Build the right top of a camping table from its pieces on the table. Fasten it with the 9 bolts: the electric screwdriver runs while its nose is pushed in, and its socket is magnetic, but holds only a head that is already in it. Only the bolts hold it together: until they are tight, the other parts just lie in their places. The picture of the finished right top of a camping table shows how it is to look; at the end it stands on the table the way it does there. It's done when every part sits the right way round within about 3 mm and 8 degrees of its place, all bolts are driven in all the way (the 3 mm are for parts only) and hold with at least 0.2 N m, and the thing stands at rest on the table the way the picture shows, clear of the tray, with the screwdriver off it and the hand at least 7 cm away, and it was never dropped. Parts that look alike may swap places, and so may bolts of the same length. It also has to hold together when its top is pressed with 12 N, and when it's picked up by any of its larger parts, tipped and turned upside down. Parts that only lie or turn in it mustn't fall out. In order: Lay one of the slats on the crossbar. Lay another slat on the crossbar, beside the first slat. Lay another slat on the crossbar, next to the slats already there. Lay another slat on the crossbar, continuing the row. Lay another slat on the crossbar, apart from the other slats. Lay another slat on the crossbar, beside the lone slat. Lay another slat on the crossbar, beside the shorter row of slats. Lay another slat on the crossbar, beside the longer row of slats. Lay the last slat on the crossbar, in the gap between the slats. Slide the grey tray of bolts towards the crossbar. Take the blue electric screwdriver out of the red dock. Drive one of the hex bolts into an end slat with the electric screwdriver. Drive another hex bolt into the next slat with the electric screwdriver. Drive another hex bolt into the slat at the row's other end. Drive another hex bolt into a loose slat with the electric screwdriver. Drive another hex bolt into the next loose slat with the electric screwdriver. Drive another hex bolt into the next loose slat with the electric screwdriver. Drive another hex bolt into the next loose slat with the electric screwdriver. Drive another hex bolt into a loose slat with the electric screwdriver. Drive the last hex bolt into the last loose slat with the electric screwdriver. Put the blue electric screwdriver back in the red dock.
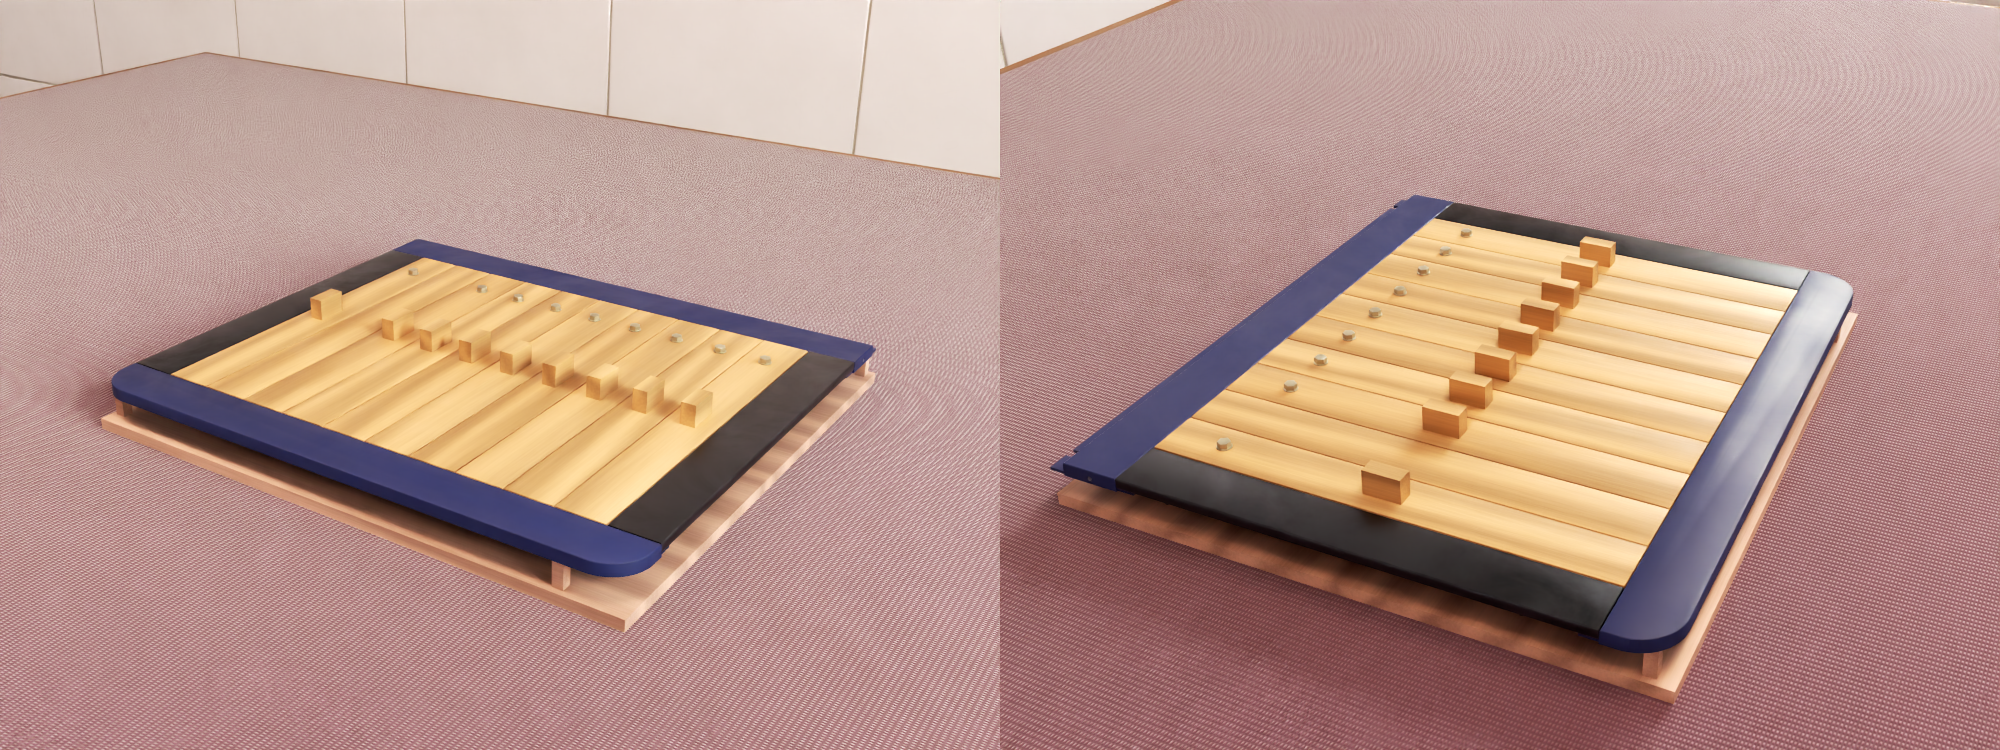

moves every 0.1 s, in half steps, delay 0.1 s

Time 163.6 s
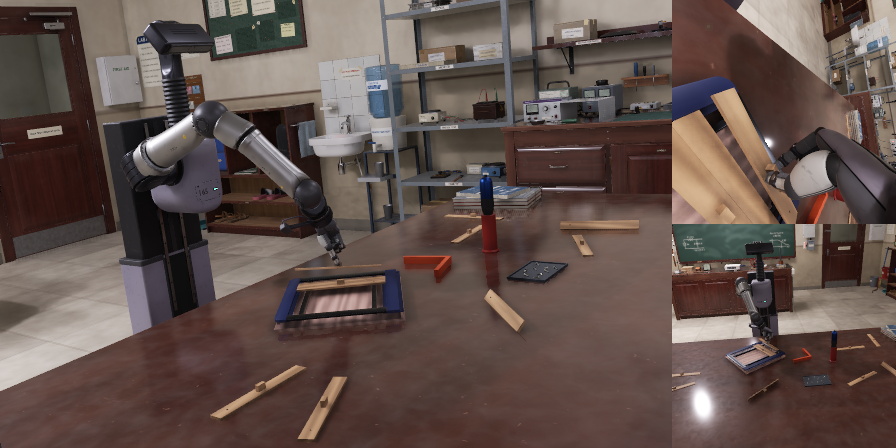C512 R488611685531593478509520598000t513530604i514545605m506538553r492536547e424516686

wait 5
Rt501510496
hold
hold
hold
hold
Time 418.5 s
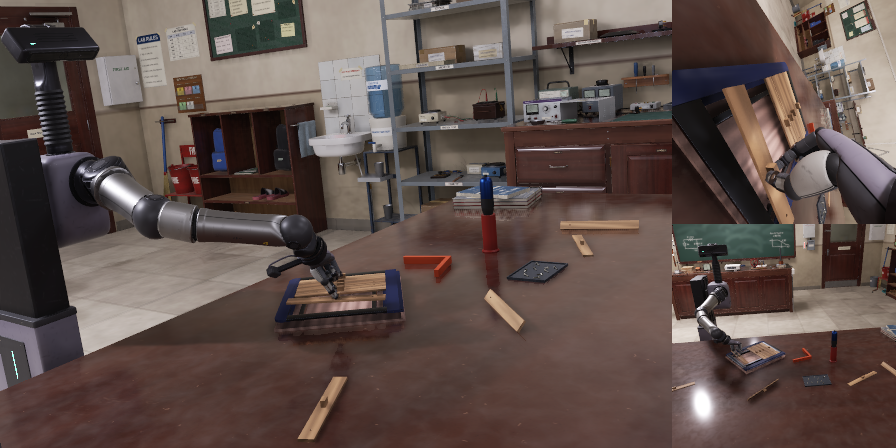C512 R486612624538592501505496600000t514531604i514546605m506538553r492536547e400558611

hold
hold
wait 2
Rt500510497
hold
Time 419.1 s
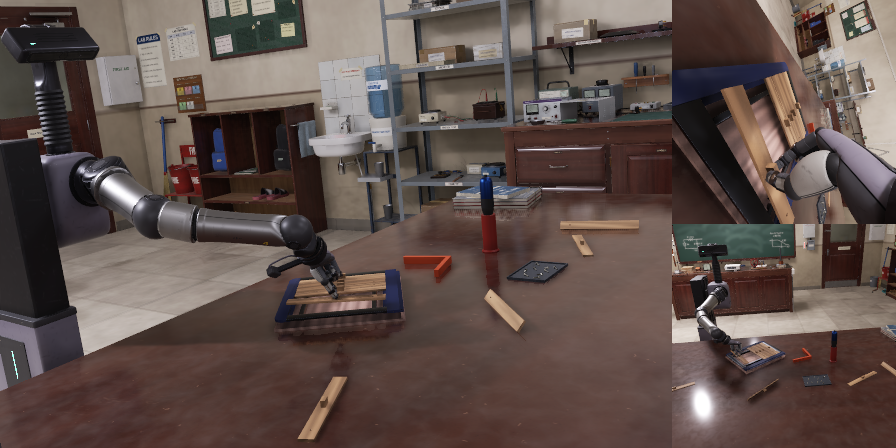C512 R486612624538592501505496600000t514531604i514546605m506538553r492536547e400558611

hold
hold
hold
hold
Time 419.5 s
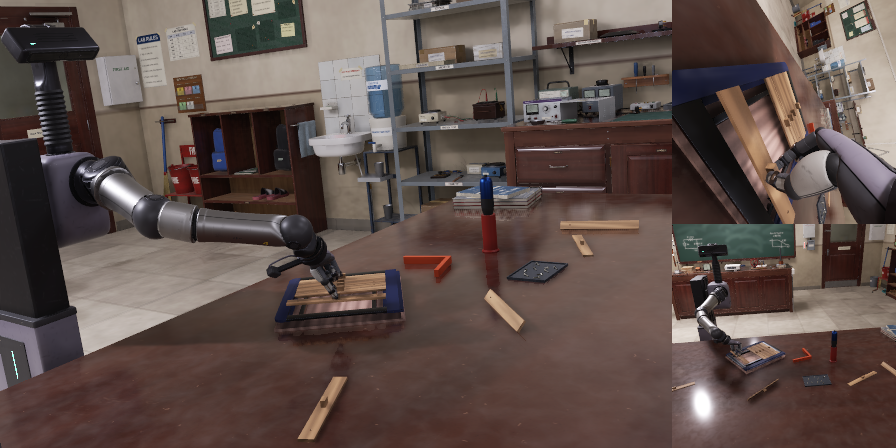C512 R486612624538592501505496600000t513530604i514546605m506538553r492536547e400558611

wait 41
Rt500511496
hold
hold
hold
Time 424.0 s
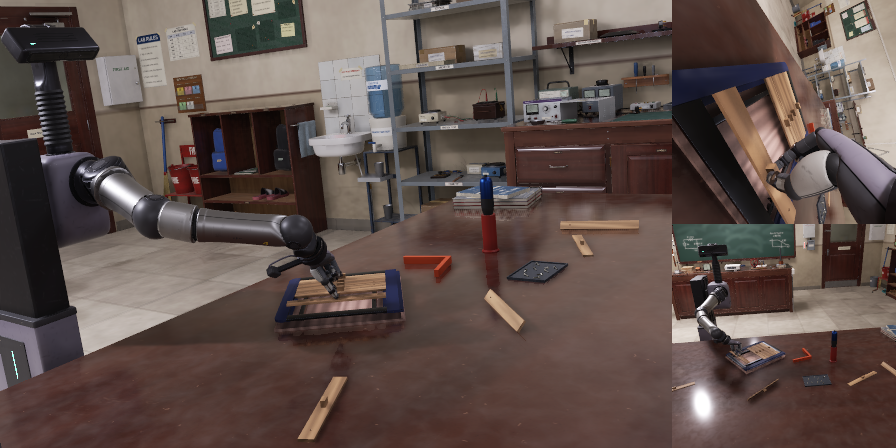C512 R486612624538592501505496600000t513531604i514546605m506538553r492536547e400558611

hold
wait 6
Rt502510497
hold
hold
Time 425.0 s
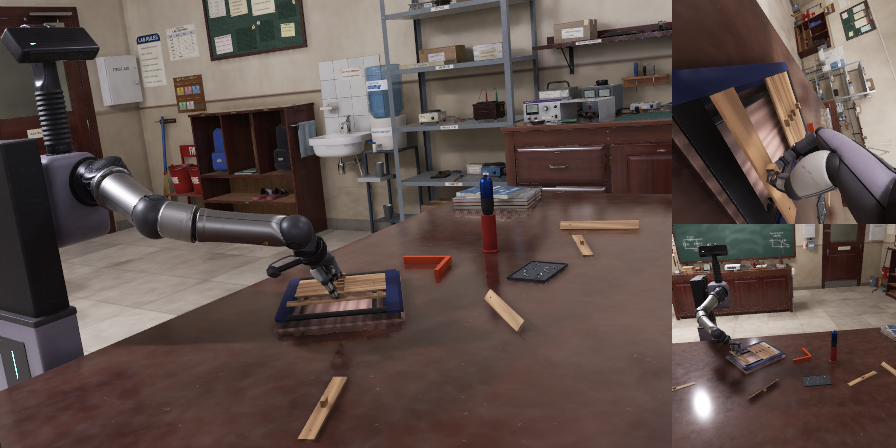C512 R486612624538592501505496600000t512531604i514546605m506538553r492536547e400558611

hold
Rt501511496
hold
hold
hold
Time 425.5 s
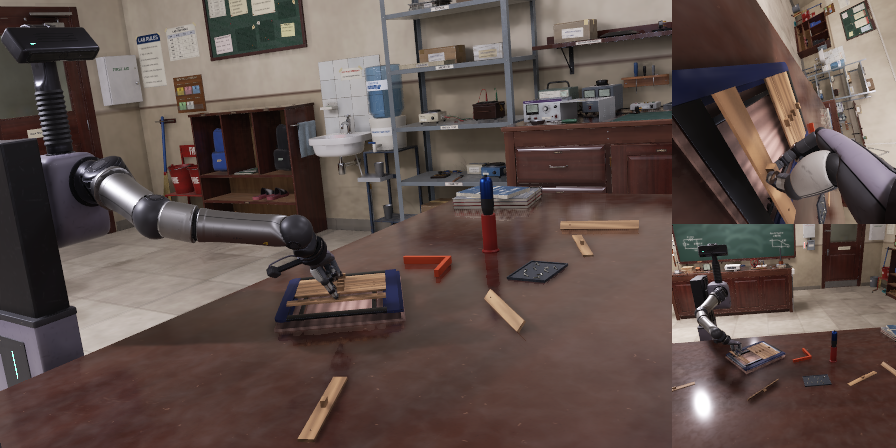C512 R486612624538592501505496600000t513531604i514546605m506538553r492536547e400558611

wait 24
Ri502490496
hold
hold
R496504505501500502500i501489496
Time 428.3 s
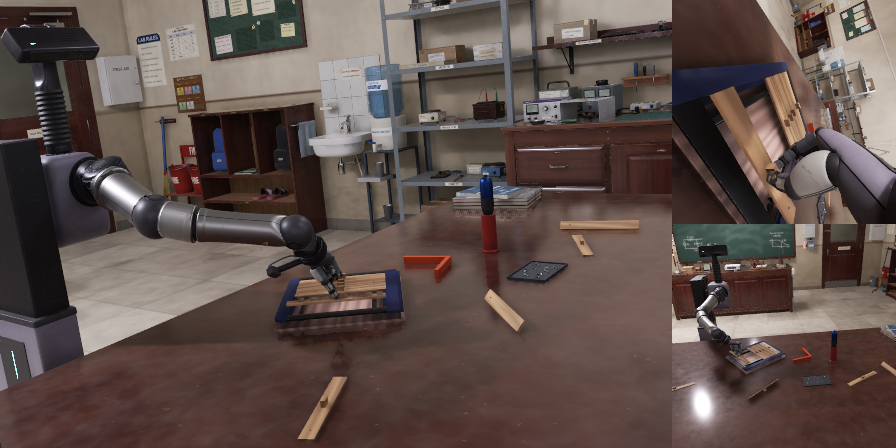C512 R486612624538592501505496600000t513531604i515546605m506538553r492536547e400558611

R494516509501498506500
R493522511500498507500
R496524512500498504500t502510497
R501518506
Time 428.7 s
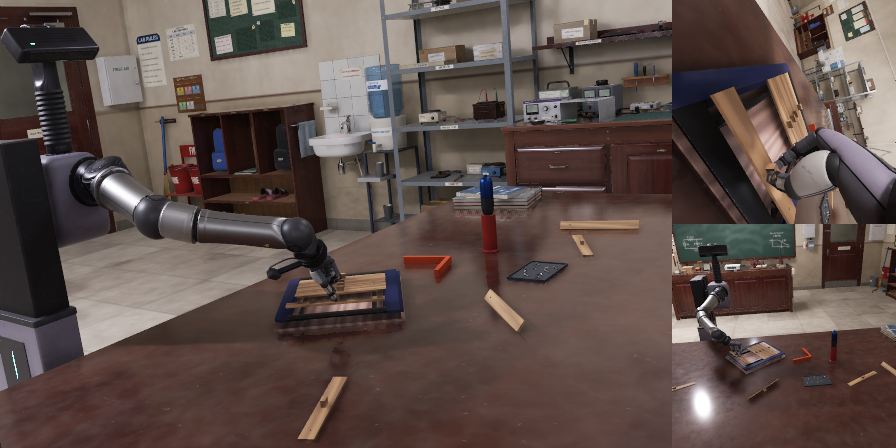C512 R485614624536593502505496600000t513531604i514547605m506538553r492536547e401559612

R507512503499500498500
R509506499500500496500
R503506498500500493500
R499504494500500493500
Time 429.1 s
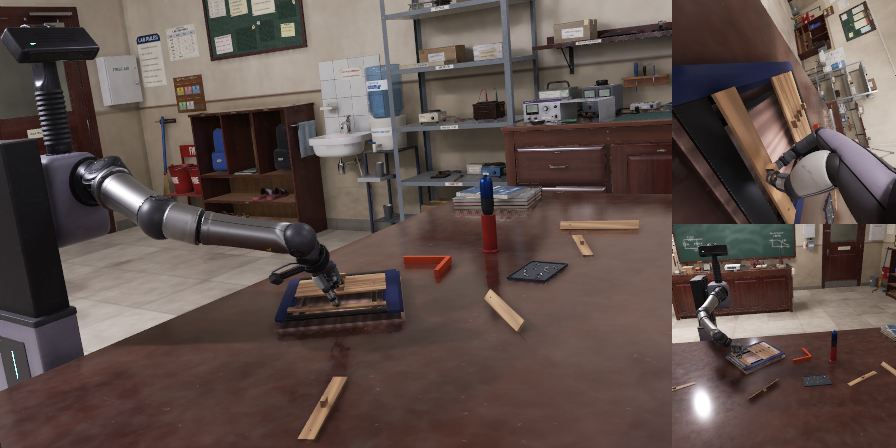C512 R486617625536593502504496600000t513531604i514546605m506538553r492536547e402559613

R495502491
R496502493t501511496
R497502495499500498500
hold
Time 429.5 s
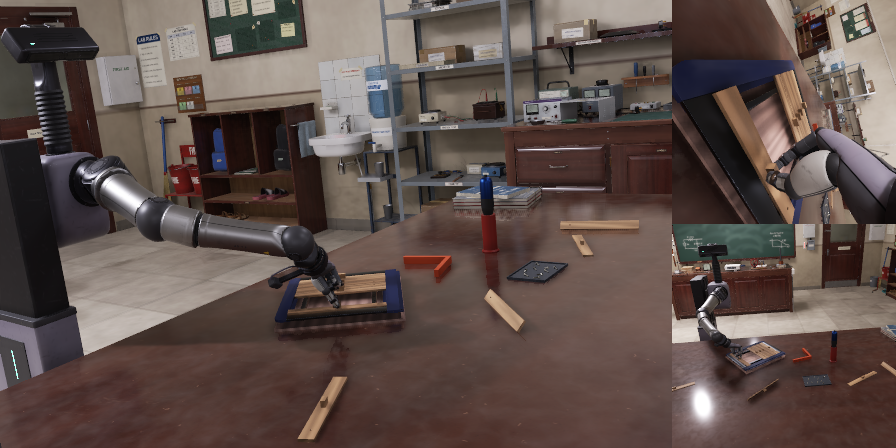C512 R486618624539592502504496600000t513531604i514546605m506538553r492536547e401560613

Rt502510497
hold
hold
hold
hold
hold
hold
hold
hold
hold
Rt502509497
hold
hold
hold
hold
hold
hold
hold
hold
hold
hold
hold
hold
hold
hold
hold
hold
hold
hold
hold
hold
hold
hold
Ri502488495
hold
hold
Rt503509497
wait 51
Rt504509497
hold
hold
hold
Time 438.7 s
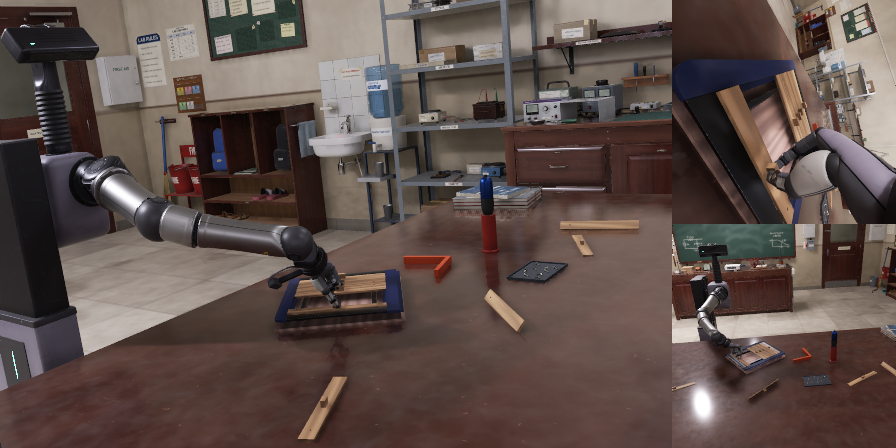C512 R486618623539592502504496600000t513532604i514547605m506538553r492536547e401560613

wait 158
Rt505508497
hold
hold
Rt504509497
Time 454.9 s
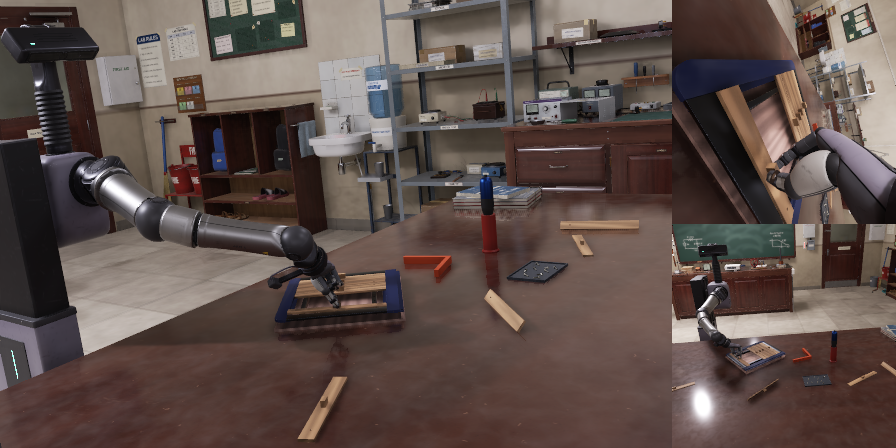C512 R486618623540592502504496600000t513531604i514547605m506538553r492536547e401560613

hold
hold
hold
hold
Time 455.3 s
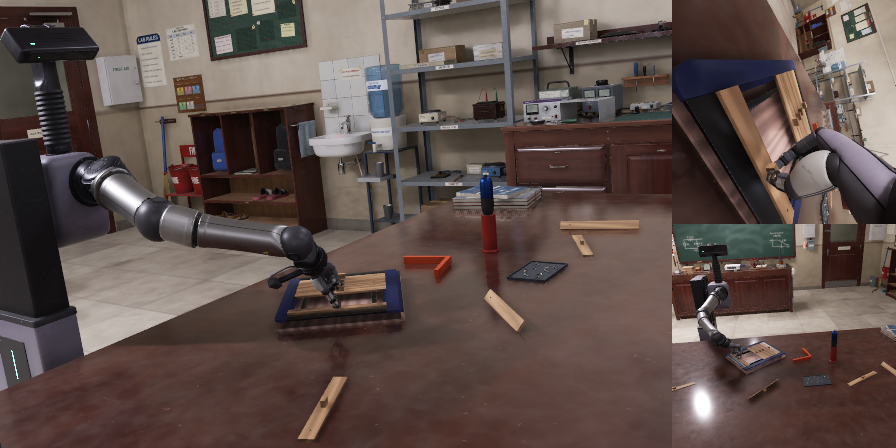C512 R486617623540592502504496600000t513531604i514547605m506538553r492536547e401560612

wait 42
Ri502488495
hold
hold
Rt503508497
hold
hold
hold
hold
hold
hold
hold
hold
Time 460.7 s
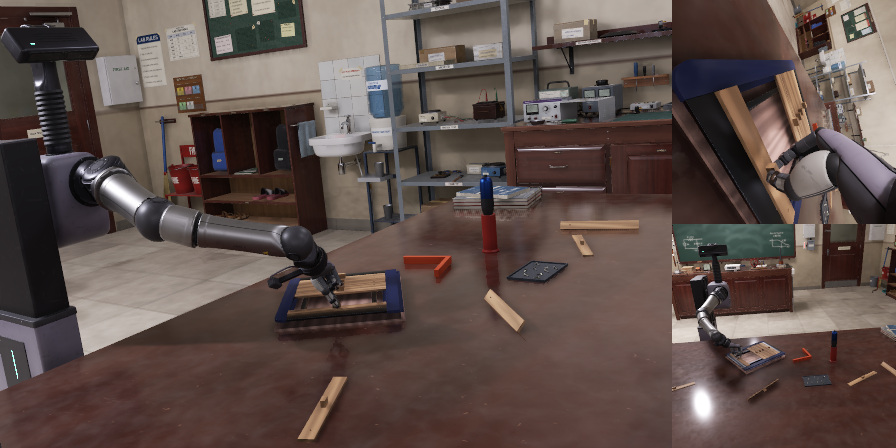C512 R486617623540592502504496600000t513531604i515547605m506538553r492536547e401560613

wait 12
Rt504509498
hold
hold
R498504501
hold
hold
hold
hold
hold
hold
hold
hold
hold
hold
hold
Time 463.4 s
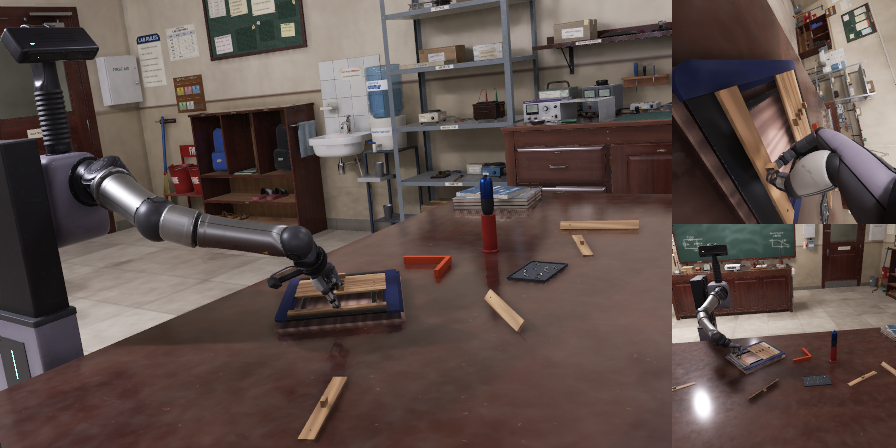C512 R486617623540592502504496600000t514531604i515547605m506538553r492536547e401560612

hold
hold
hold
hold
Rt504509497
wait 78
Rt505509497
hold
hold
hold
hold
hold
hold
hold
hold
hold
hold
hold
hold
hold
hold
hold
hold
hold
hold
hold
hold
hold
hold
hold
hold
hold
hold
hold
hold
hold
hold
hold
hold
hold
hold
hold
hold
hold
hold
hold
hold
hold
hold
hold
hold
hold
Ri501489496
hold
hold
R498500501505500501500i501488495
R497498502511502503500
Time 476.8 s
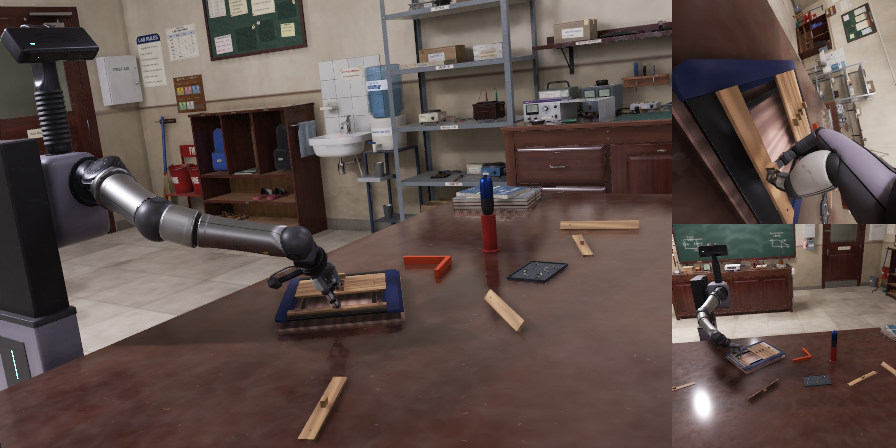C512 R486617623540592502504496600000t514532604i514547606m506538553r492536547e401560612

R496496505514502503500
R495492508513502506500t503510497i502489496
R496490512509502506500i502490496
R497490514505502509500t502511496
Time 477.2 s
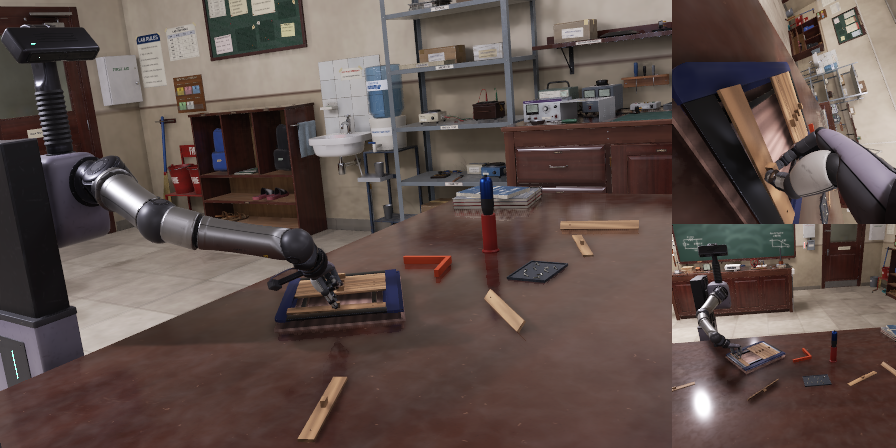C512 R485617624538592507505490599000t515531604i514546605m506538553r492536547e401561613

R497492511
hold
Rt501510496
hold
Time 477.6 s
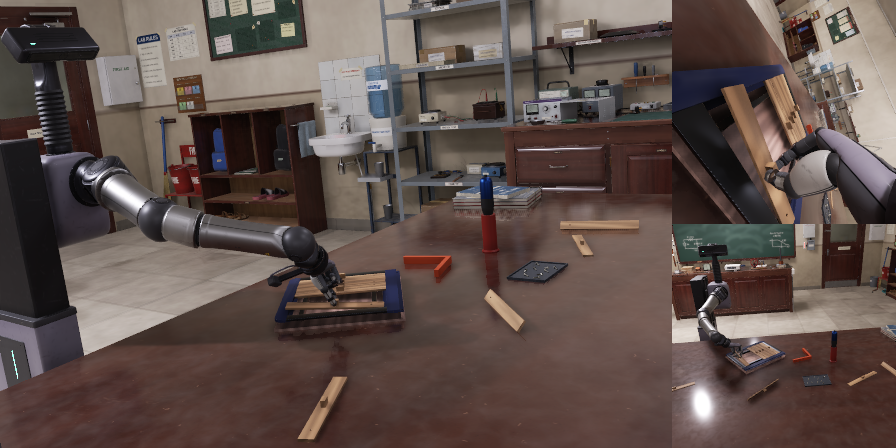C512 R485616625535593509506488599000t516531604i514546605m506538553r492536547e402560613

hold
hold
hold
Rt500511496
hold
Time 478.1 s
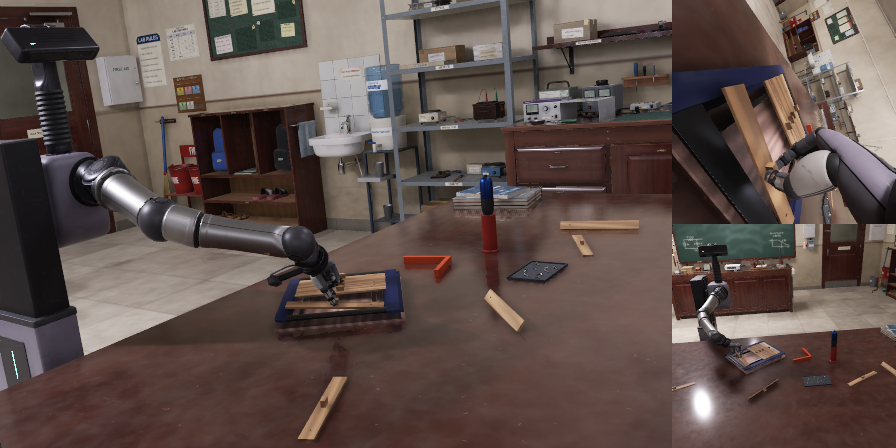C512 R485616625534593509506488599000t516530604i514546605m506538553r492536547e402560613

hold
hold
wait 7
Rt500510496
hold
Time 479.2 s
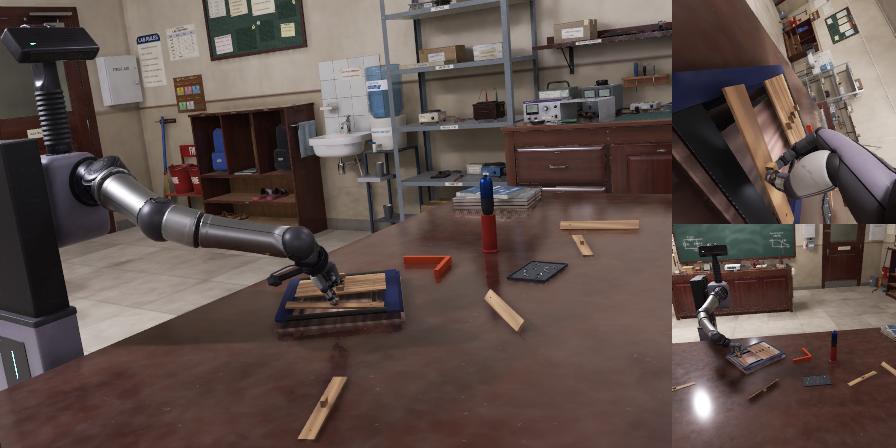C512 R485616625535593509506488599000t515531604i514546605m506538553r492536547e402560613

hold
hold
hold
hold
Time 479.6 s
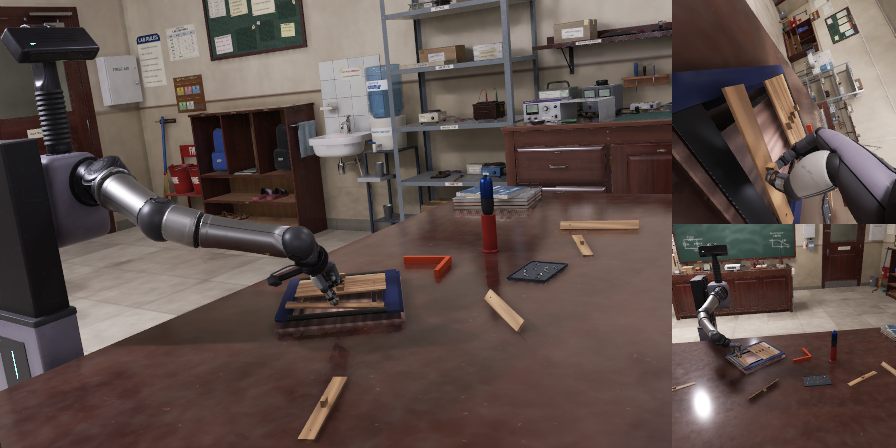C512 R485616625535593509506488599000t515531604i514546605m506538553r492536547e402560613

hold
Rt499510497
hold
hold
hold
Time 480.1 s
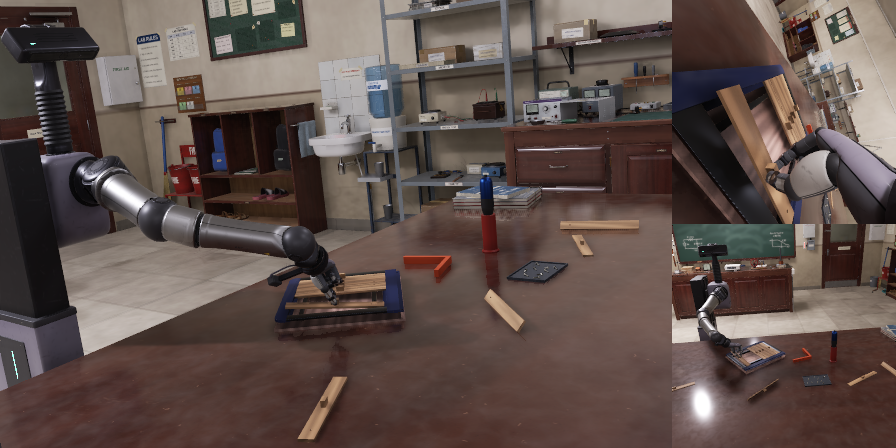C512 R485616625535593509506488599000t513530604i514546605m506538553r492536547e402560613

Rt501511497
hold
hold
hold
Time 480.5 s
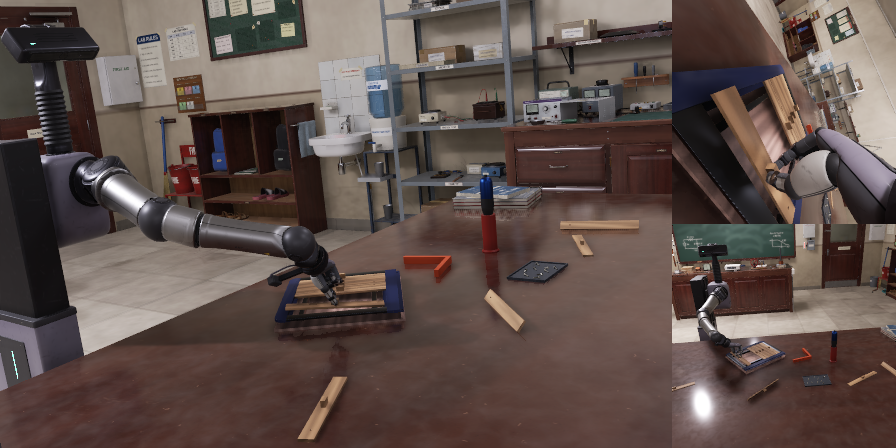C512 R485616625534593509506488599000t513531604i514546605m506538553r492536547e402560613

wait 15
Rt502511496
hold
hold
hold
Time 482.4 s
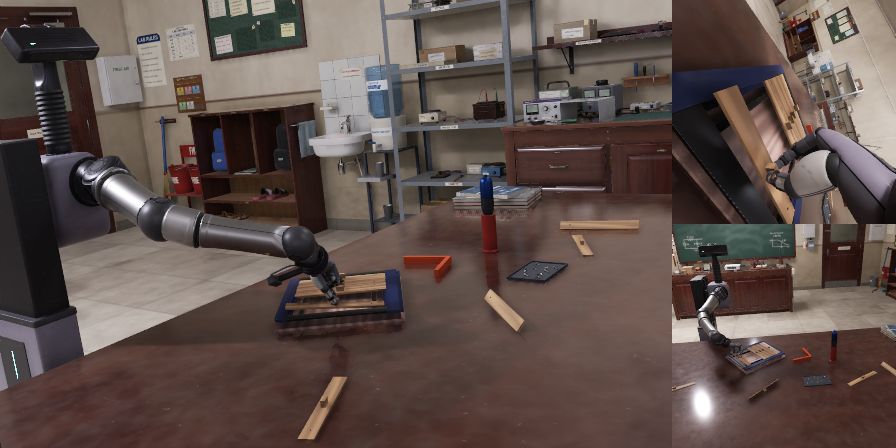C512 R485616625534593509506488599000t514531604i514546605m506538553r492536547e402560613

hold
Rt501510496
hold
hold
hold
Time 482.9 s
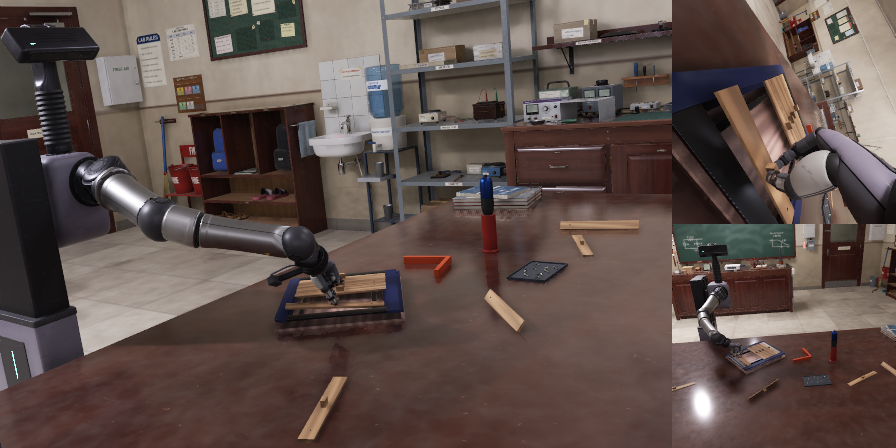C512 R485616625534593509506488599000t514531604i514546605m506538553r492536547e402560613

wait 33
Rt500511496
hold
hold
hold
